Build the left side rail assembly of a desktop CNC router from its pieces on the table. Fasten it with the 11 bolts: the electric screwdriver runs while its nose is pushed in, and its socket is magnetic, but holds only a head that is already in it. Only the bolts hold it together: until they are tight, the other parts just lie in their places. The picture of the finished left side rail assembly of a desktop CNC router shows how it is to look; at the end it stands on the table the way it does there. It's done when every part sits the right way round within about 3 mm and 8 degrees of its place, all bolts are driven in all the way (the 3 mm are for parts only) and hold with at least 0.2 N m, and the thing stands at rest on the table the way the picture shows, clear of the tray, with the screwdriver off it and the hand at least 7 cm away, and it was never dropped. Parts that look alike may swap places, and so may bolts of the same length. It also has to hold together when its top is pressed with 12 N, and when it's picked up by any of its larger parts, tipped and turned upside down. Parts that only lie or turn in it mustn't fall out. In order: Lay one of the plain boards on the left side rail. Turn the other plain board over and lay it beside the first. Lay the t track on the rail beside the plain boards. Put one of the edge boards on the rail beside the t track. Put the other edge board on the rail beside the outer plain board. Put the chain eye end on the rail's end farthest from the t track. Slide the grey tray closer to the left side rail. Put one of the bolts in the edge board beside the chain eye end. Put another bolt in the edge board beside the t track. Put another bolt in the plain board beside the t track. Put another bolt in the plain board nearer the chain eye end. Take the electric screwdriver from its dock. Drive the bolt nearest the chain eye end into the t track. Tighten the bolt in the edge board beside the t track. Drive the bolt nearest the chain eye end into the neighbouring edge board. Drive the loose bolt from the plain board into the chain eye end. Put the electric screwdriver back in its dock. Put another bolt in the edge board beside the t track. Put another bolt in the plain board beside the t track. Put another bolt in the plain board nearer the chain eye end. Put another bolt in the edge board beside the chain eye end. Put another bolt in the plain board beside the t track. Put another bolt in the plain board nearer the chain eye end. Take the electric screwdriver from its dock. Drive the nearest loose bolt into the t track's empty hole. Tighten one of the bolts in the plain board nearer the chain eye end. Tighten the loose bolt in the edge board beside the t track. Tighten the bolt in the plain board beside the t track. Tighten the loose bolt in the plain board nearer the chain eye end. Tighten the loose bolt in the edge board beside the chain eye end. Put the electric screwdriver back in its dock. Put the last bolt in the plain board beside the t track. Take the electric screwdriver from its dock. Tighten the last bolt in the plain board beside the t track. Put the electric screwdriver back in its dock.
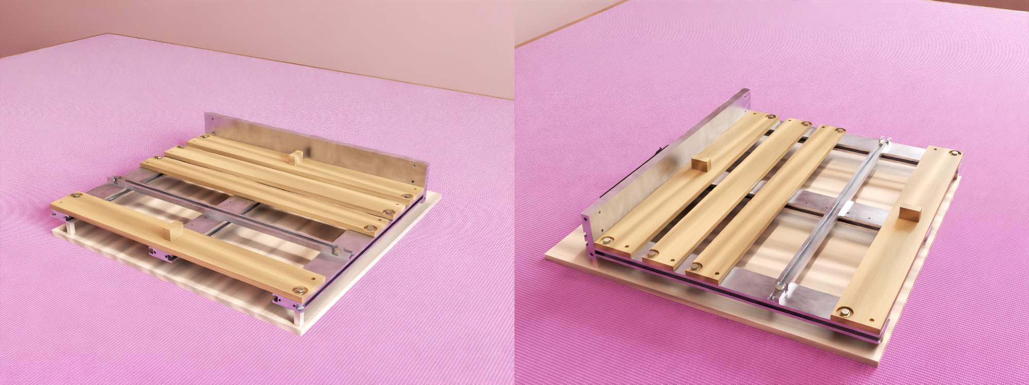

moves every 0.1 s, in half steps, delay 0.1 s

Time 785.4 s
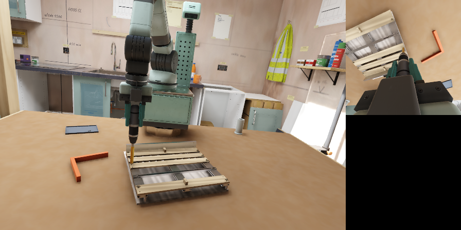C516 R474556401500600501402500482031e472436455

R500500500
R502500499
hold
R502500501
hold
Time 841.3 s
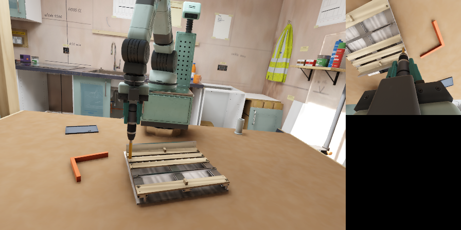C516 R470557411500600500402500482031e477432459

R500486500
hold
R500494500
hold
hold
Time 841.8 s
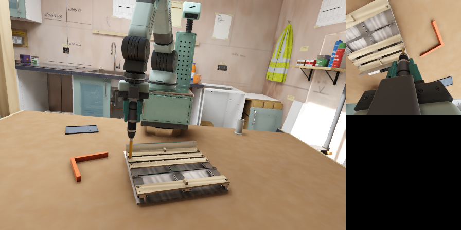C516 R471555411500600500402500482031e478431460

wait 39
R502496499
R511492496
R527488492
R548490487
R568492483
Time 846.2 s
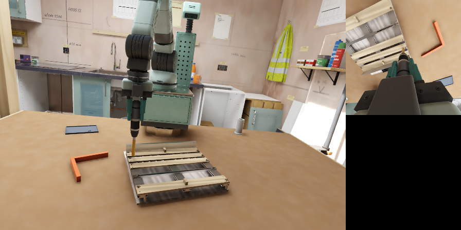C516 R475554410500600500402500482031e479431460

R586492480
R597492476
R601492473
R602490471
R599492474
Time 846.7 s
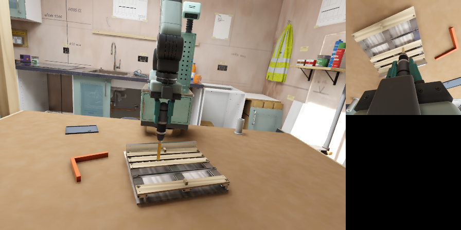C516 R499552404499600500402499482031e491432458

R597496476
R597500476
R597500476
R599498476
R599496476
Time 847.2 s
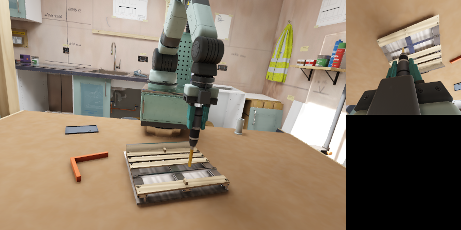C516 R526551398499600500402499482031e505437454

R595496477
R585496478
R572498482
R557500487
R541504490
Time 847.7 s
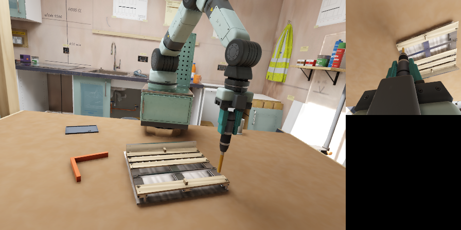C516 R548551392499600500402499482031e517444451

R527508492
R511506496
hold
R502498499
hold
hold
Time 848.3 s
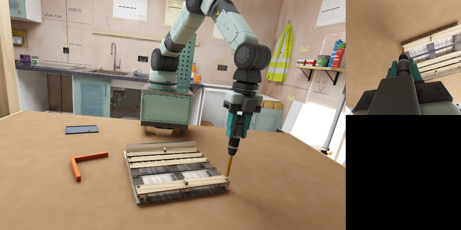C516 R553552391500600500402500482031e521447450

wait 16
R500500500
R502506499
R502510499
R502504499
hold
hold
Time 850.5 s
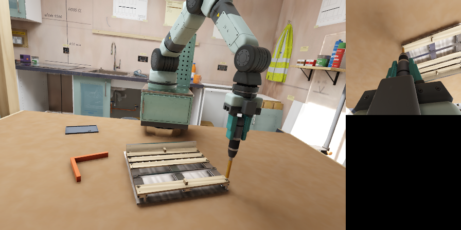C516 R553554391500600500402500482031e521448449

R500500500
R500502500
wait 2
R500500500
hold
R500500500
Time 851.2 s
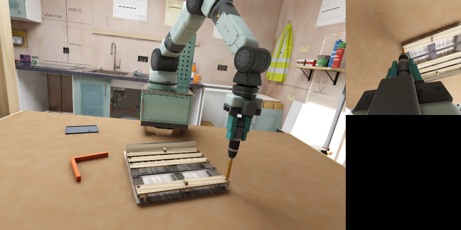C516 R553555391500600500402500482031e521448449

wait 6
R502500499
R504500501
R504500501
R503500497
R501500496
